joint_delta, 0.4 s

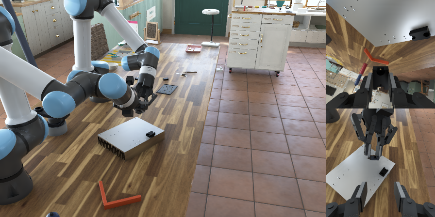R joints -4 -7 123 111 41 -102, 465 -132 248, 1 75 -66, 99 7 9, 44. L joints 15 7 126 149 43 -42, 441 0 188, -1 -76 -65, 89 29 -34, 24. Camera 802 -1122 781, -20 87 -46, 97 22 0

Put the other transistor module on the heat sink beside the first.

R420530463443618345500 L603536390393717320490
